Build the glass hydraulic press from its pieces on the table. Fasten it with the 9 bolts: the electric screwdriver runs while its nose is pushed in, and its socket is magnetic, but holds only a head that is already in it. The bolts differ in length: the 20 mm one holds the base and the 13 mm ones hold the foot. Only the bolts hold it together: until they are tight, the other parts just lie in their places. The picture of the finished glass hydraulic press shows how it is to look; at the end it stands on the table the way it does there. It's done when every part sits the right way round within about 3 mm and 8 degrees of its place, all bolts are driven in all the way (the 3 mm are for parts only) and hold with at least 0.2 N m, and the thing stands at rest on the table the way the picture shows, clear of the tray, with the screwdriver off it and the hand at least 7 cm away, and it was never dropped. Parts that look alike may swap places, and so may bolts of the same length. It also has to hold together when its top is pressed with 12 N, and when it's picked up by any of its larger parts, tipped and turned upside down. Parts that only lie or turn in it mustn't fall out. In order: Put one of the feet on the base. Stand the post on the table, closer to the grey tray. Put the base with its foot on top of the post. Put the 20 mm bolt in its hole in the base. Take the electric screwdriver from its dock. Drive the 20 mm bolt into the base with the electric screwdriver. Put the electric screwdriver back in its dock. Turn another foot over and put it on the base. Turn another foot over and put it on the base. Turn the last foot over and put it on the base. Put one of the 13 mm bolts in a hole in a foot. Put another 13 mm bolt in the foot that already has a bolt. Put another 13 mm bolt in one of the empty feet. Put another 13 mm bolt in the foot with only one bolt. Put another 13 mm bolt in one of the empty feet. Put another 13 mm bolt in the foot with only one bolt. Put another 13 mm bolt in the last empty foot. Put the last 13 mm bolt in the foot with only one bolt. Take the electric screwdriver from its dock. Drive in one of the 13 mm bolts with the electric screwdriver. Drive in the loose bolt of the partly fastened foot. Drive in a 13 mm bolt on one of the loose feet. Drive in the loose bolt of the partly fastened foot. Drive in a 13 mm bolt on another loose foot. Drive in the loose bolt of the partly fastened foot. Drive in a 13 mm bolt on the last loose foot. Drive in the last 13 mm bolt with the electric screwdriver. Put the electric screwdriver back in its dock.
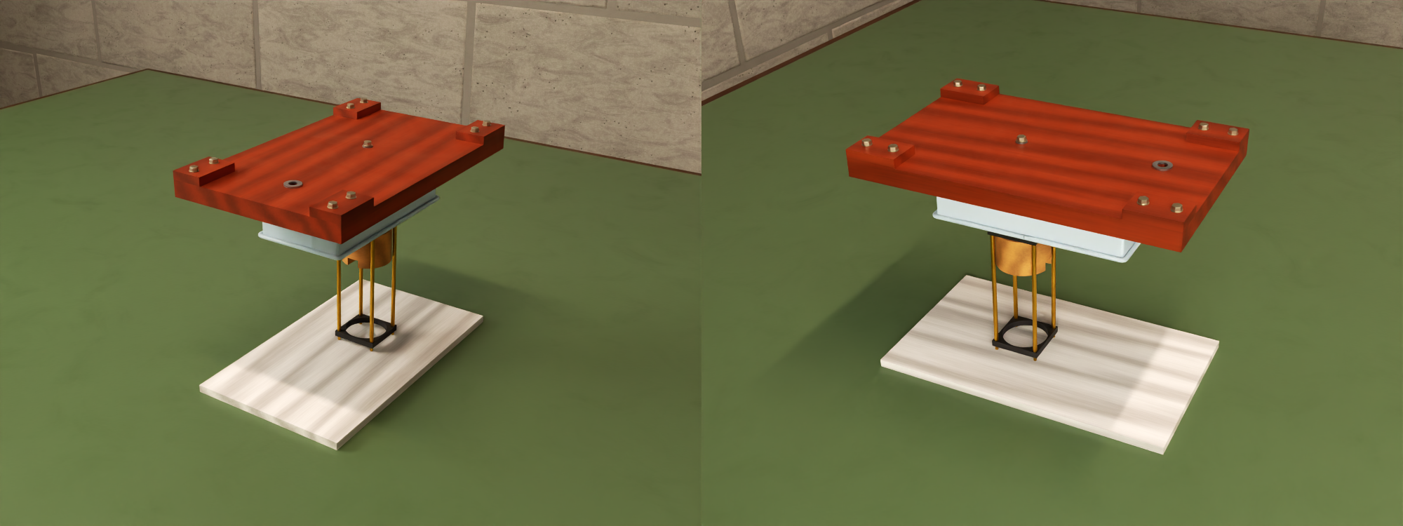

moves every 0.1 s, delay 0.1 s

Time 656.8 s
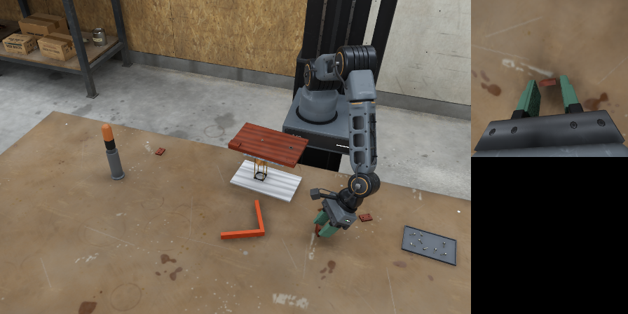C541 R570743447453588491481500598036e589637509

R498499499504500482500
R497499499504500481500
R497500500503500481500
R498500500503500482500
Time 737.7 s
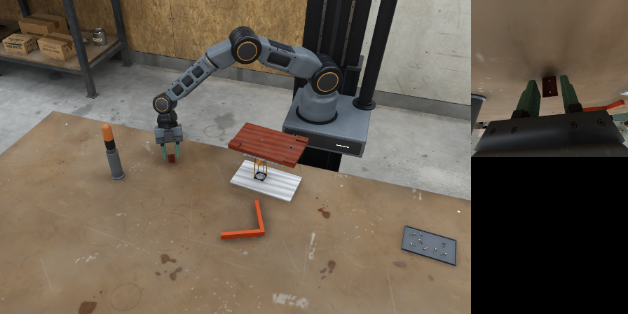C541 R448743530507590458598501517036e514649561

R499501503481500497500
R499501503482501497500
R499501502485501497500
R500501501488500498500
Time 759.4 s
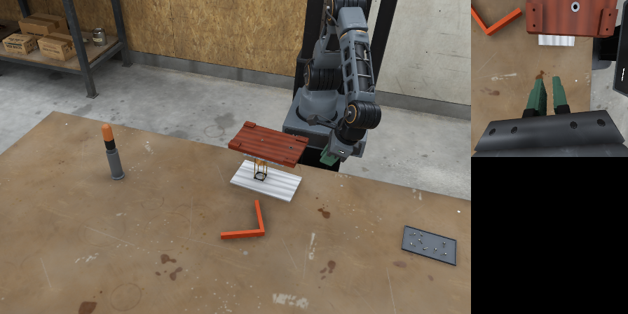C541 R576700474471594519523487596014e586611539

R545516468498497490500
R545517468497497490500
R545517470497496490500
R545518471497496490500
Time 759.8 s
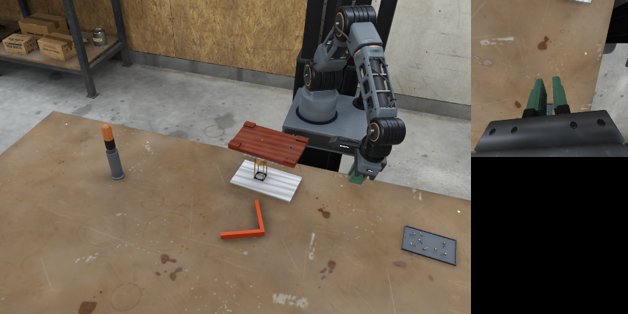C541 R595706461484598515516487598014e591618528

R545519472498497490500
R545518473498497490500
R544518475497496490500
R543518476497496490500
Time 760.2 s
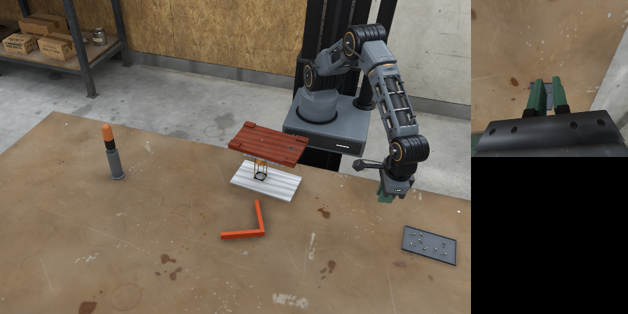C541 R614714449497599512509488599014e598628518

R542518476497497490500
R542518477497497490500
R540518479496497490500
R539518481496497490500
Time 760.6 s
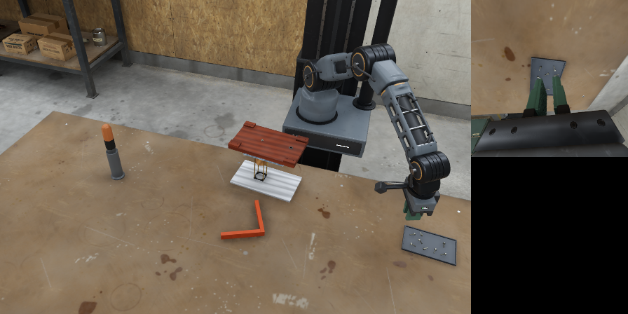C541 R633721439510599509502491600014e604640510

R537518482497498491500
R534518484497498492500
R531519486497498492500
R527518488497498492500
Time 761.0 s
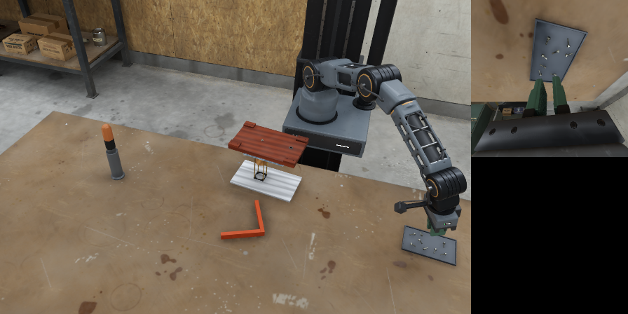C541 R649728432523597505497495600014e609653505

R524518490498498493500
R520518492498498494500
R515517494498499495500
R508516496
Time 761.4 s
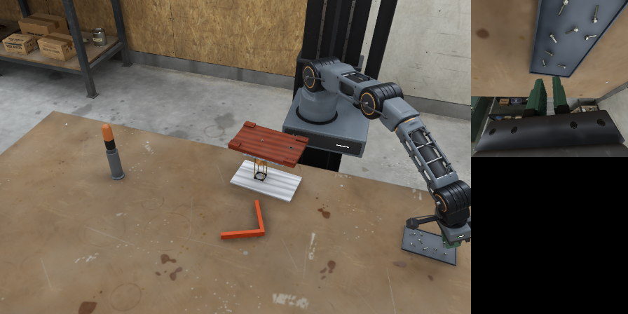C541 R659736428532595503493499600014e613666502

R502515499
R500513500
R500510500
R500505500
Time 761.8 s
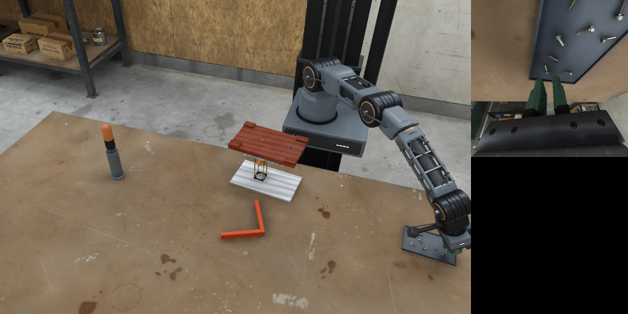C541 R661742427534594502493500600014e614671501

hold
hold
hold
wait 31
R500502500
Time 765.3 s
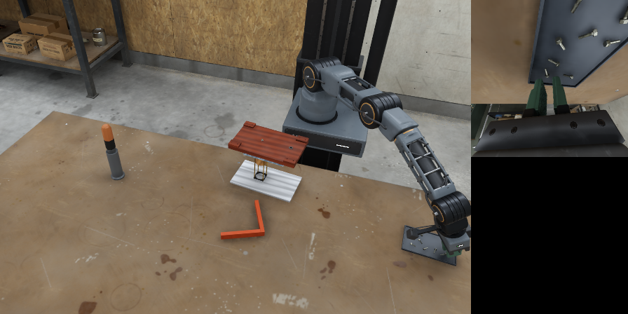C541 R661743427534594502493500600014e614672501

R499505500
R499506500
R500505500
R500503500
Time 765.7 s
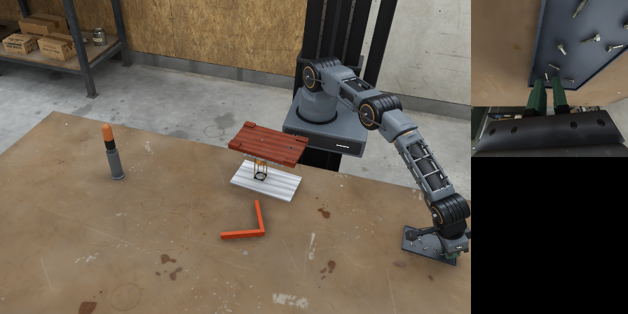C541 R661745427534594502493500600014e614673501

hold
R500501500500500500486
hold
hold
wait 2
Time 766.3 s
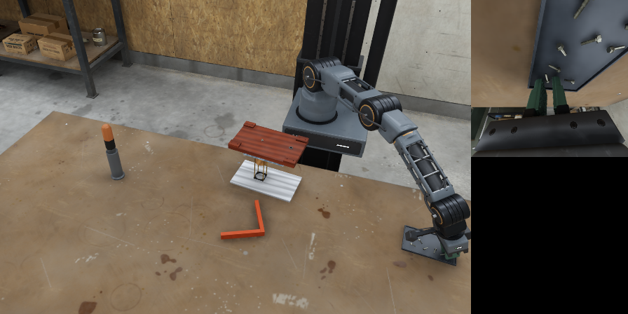C541 R661745427534594502493500600009e614674501

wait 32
R500500500
R500498500
R500495500
R500491500
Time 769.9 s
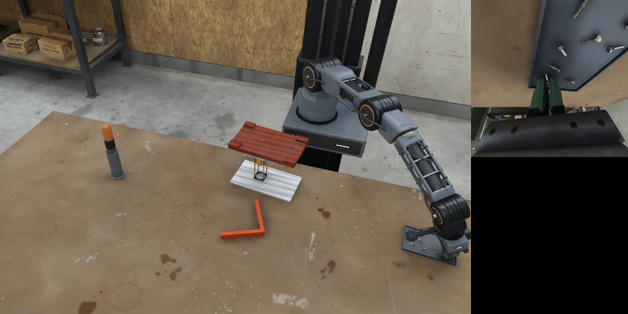C541 R661745427534594502493500600006e614673501

R497488500
R491487499501500498500
R484484497502501497500
R476483496502502496500
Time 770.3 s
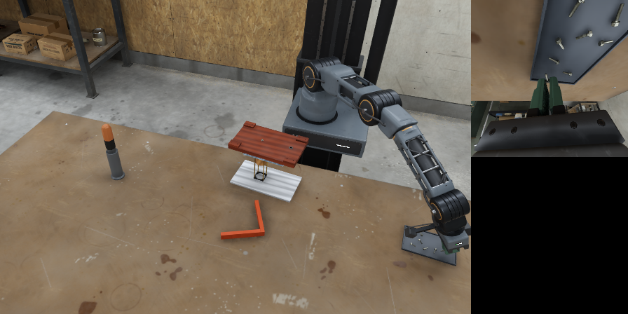C541 R659740427536593503494499600006e612669501

R471481496502502494500
R466481497503502493500
R462481497503502493500
R459481497503503493500
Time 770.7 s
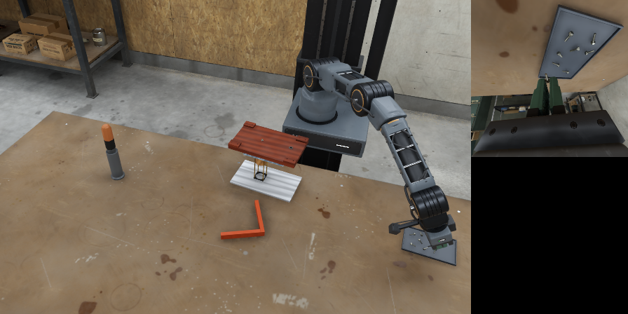C541 R646732425544590505497496600006e605661500

R457480498502504493500
R455480499502504492500
R454479501502504492500
R453480502502504491500
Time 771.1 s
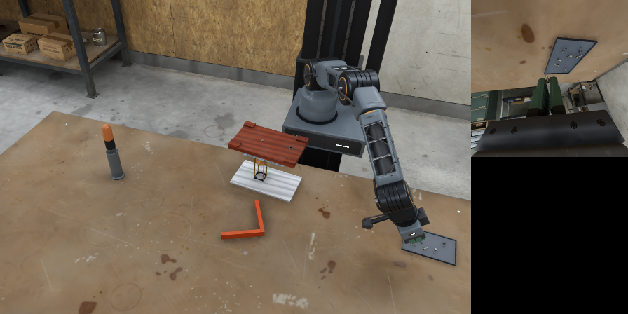C541 R627724425554584505502493600006e593653501

R453480502501505491500
R451481504500505491500
R451481507500505491500
R450481509500506491500
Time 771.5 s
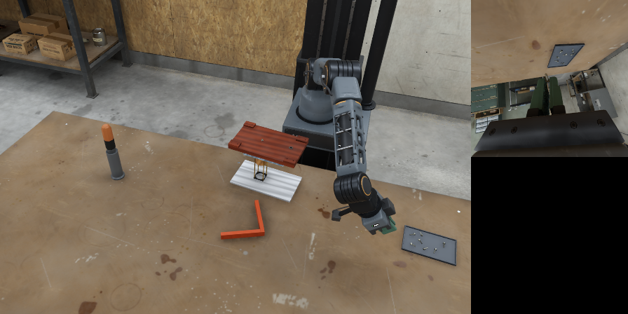C541 R607715426565576501508492599006e581646503

R451482510499506491500
R452482511498507491500
R453482513498507491500
R453482515498507490500
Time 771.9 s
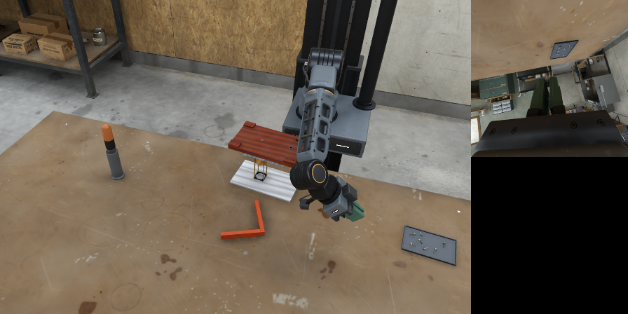C541 R586707431575566492517493598006e569640509

R452482517497508490500
R452483519496508491500
R454483521496508491500
R455484523496509491500
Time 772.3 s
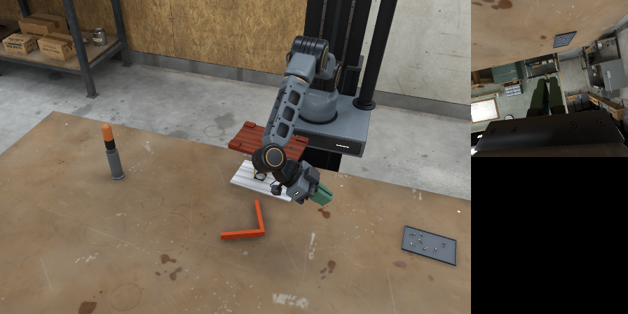C541 R566700438581555480527495596006e558635516

R455485525495510491500
R457485527494510491500
R458485528494510490500
R460486530493510491500
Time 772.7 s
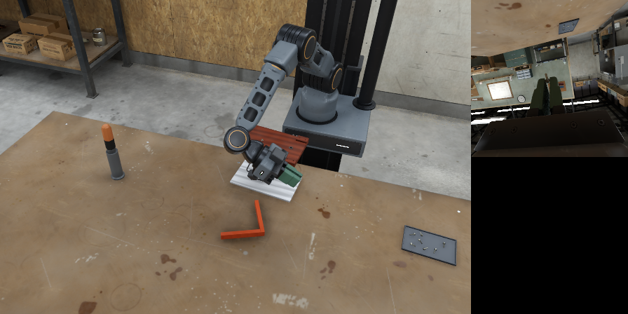C541 R547693449584541464541498591006e550630525

R461487532493511491500
R463487534493511491500
R464489534492512491500
R466490534492512492500
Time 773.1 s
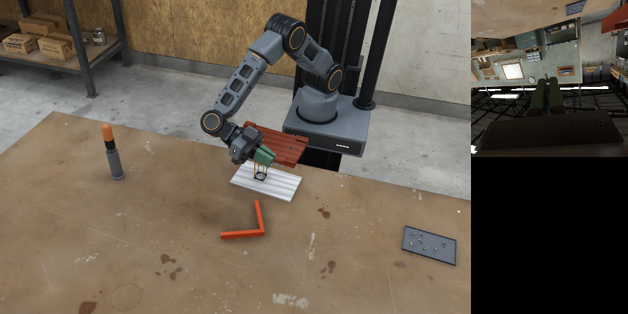C541 R530687463581525446555500583006e543627535

R469492535492512492500
R471493536492512492500
R473494536492512492500
R475496536491512492500
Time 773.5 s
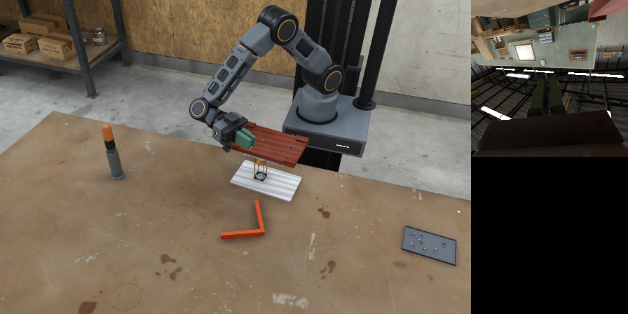C541 R517684479571508430570503571006e538625545

R478499535491512493500
R480502532492512493500
R483504530492511494500
R486507527493510494500
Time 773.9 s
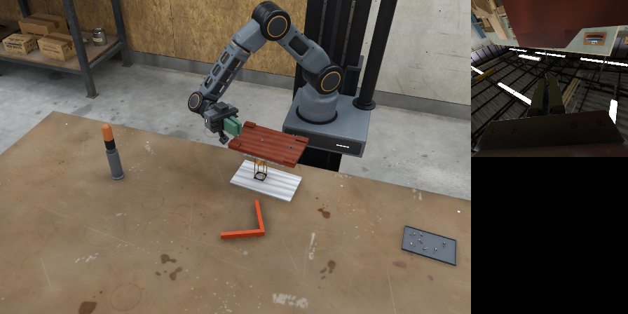C541 R508684493557492418582503557006e533625553

R490510522494509495500
R494514517494507496500
R496516512495505497500
R498516507498503498500
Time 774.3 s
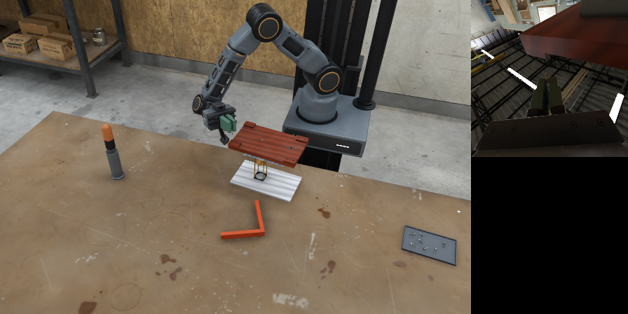C541 R504689502546480413588502547006e528628558

R500514502500501499500
R500511500
R500508499
hold
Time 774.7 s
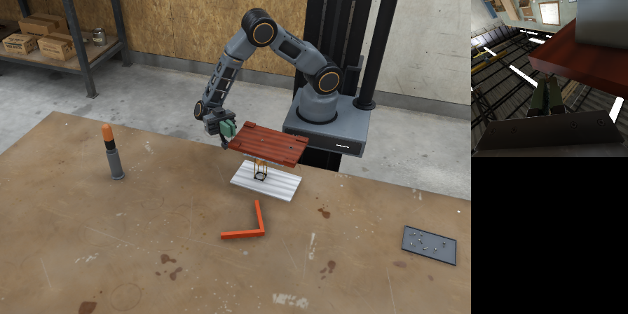C541 R503694503544479413589501545006e525632558

hold
hold
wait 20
R500501500
R500503501
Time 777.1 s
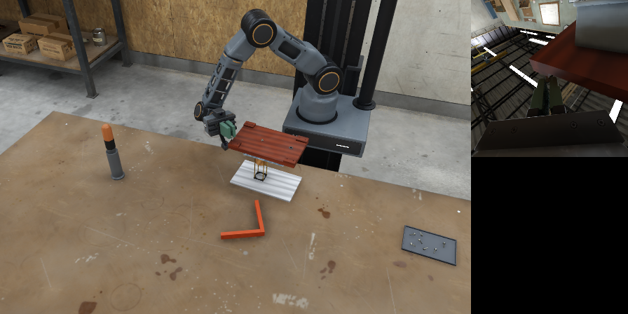C541 R503695503544479413589501545006e524633558

R500505501
R500506500
R500505500
R500503500
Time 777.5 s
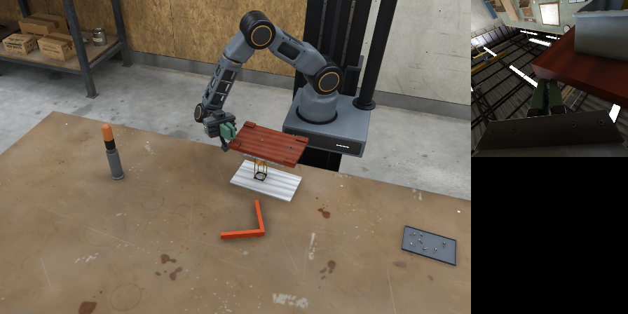C541 R503697504544479413589501545006e523634558

hold
hold
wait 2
R500502500
R500503500500500500514
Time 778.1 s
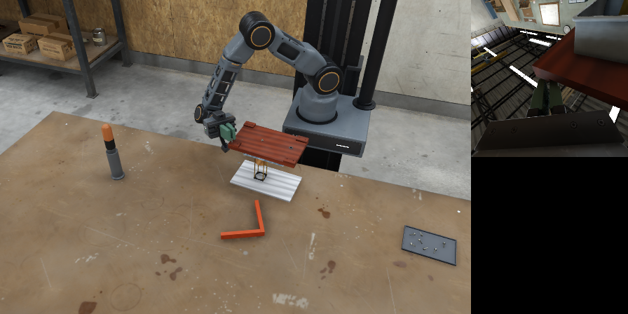C541 R503697504544479413589501545006e523635558

R500502500500500500504
hold
hold
hold
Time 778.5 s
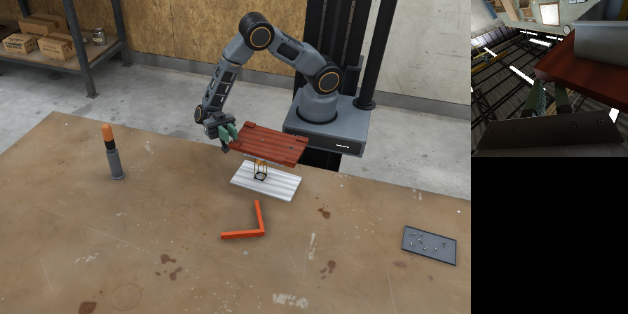C541 R503698504545479413589501545018e523635558

hold
hold
hold
hold
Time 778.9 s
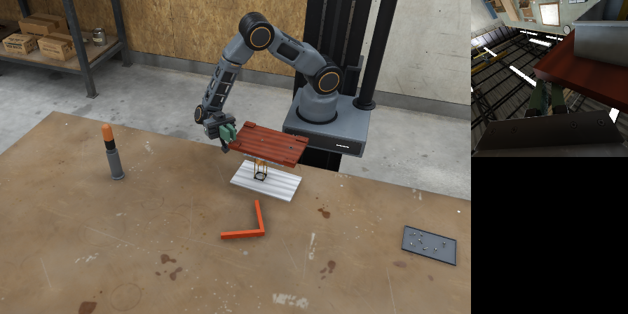C541 R503698504544479413589501545010e523635558

hold
hold
hold
hold
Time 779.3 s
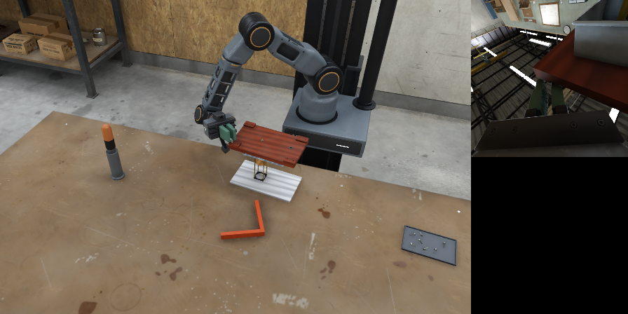C541 R503698504544479413589501545010e523635558

hold
hold
hold
hold
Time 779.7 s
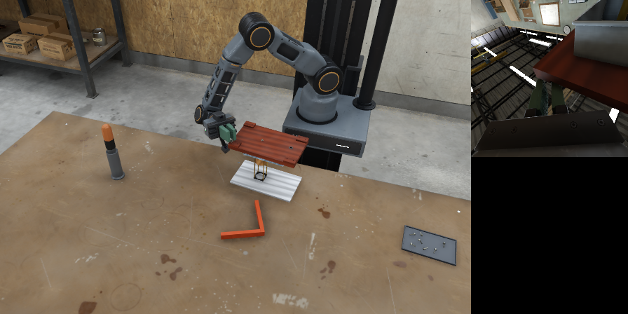C541 R503698504544479413589501545010e523635558

hold
hold
hold
hold
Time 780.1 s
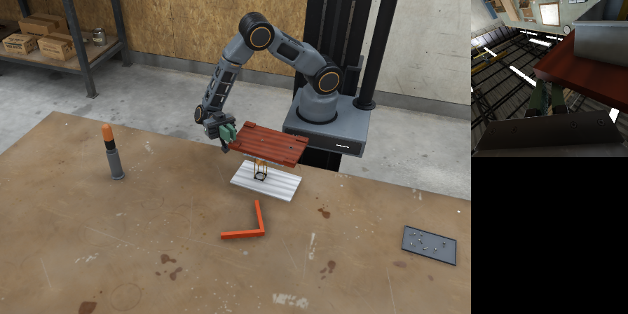C541 R503698504544479413589501545010e523635558

hold
hold
hold
hold
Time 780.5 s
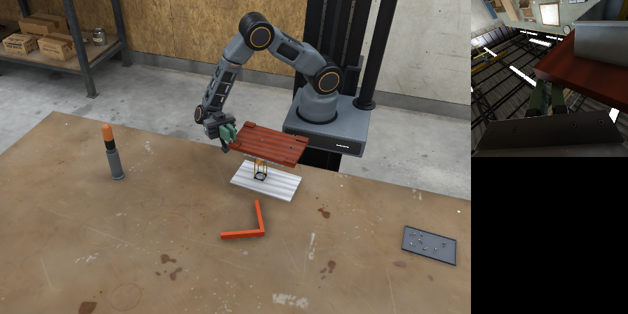C541 R503698504544479413589501545010e523635558

hold
hold
hold
hold
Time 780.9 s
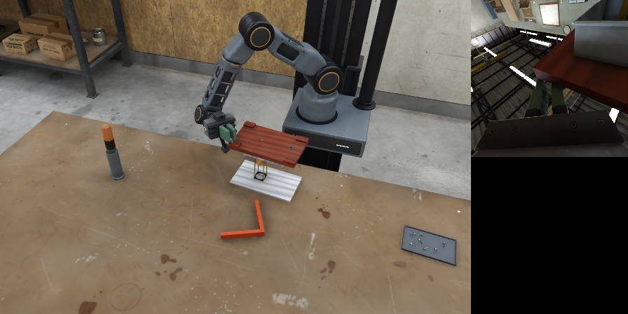C541 R503698504544479413589501545010e523635558

hold
hold
hold
hold
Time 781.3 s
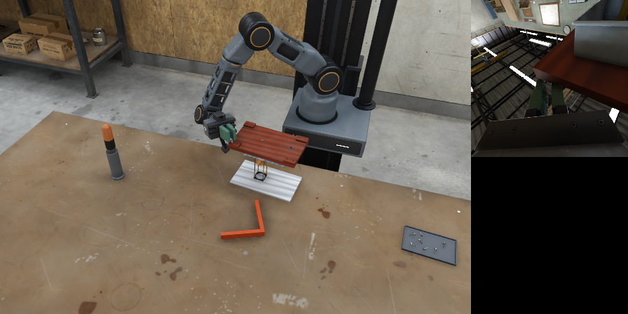C541 R503698504544479413589501545010e523635558

hold
hold
hold
hold
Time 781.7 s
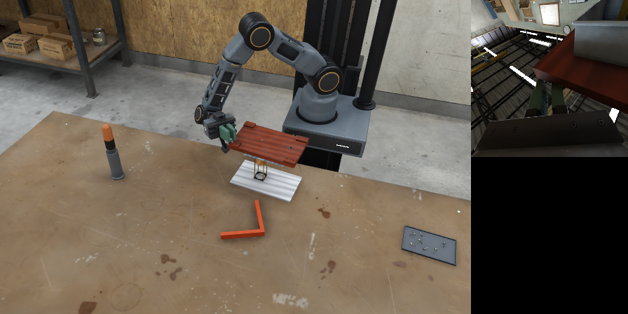C541 R503698504544479413589501545010e523635558

hold
hold
hold
hold
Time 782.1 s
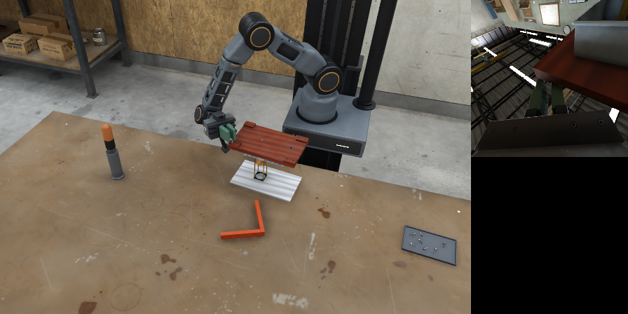C541 R503698504544479413589501545010e523635558

hold
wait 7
R500498501
R499495502
R498490503
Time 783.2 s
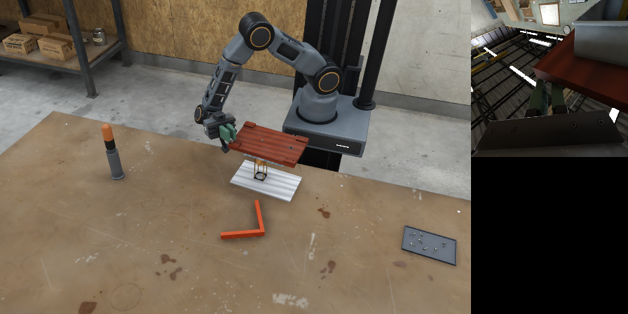C541 R503698504544479413589501545010e523635558

R498486502
R501483497501497501500
R504480491501494502504
R508479485502492503500
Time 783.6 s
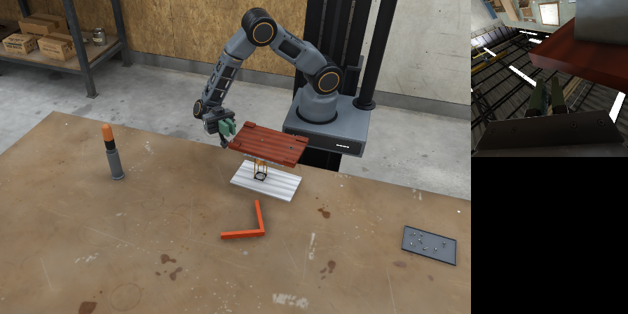C541 R503692504546480414588501547010e525632559

R511478481503491504500
R515480476503489504500
R518483473503488504500
R521489470503488505500
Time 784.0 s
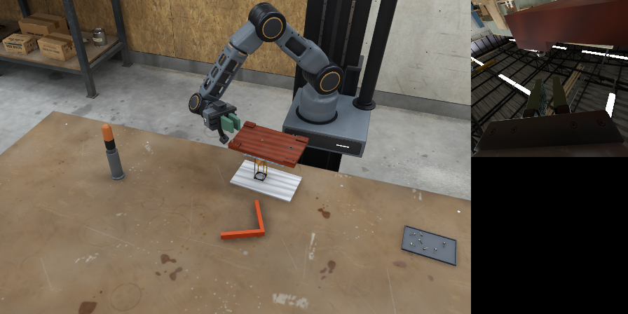C541 R507683496558485420581504558014e531627555

R525494468503487505500
R528499467503487505500
R530503466503487505500
R533507466503486505500
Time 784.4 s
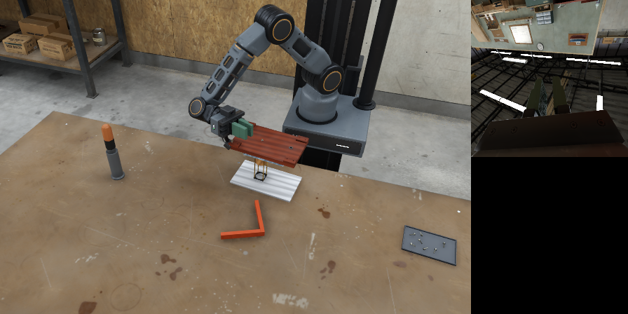C541 R518680482573494432568506573014e536626547

R535510465503486505500
R537512466503487506500
R539513468503487506500
R540516470503487506500
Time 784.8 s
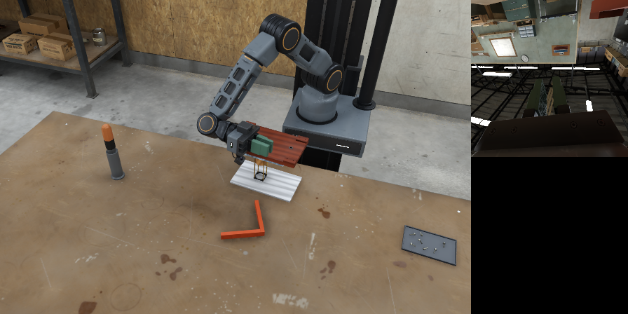C541 R533684468586503449551507586014e540629536

R541518471503487506500
R542518472503487505500
R543518474502488505500
R545518475502488506500
